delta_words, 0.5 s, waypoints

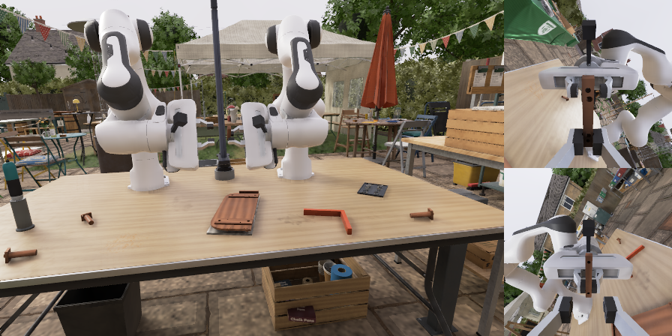R -120 86 727, 99 0 15, 8 86 -50, 34. L -61 100 760, -99 0 -15, -8 -87 49, 9. Camera 380, -1 25 97, 100 3 0

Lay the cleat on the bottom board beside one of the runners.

R right 44 down 1 away 6 tipaway 0 close 12 L right 0 tipaway 0 close 9
